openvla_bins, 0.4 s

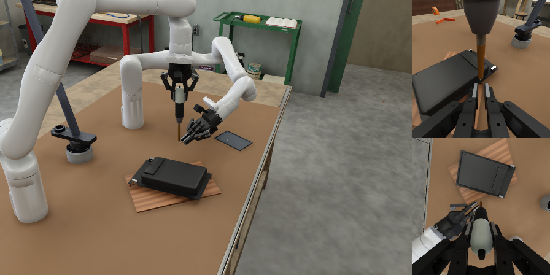R -95 -152 1251, -6 86 51, -100 -6 -1, 30. L -72 3 1368, -76 64 -13, -52 -47 72, 11. Camera 829, 6 -86 -51

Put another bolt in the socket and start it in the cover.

138 145 102 128 128 128 62 158 110 149 192 93 123 24
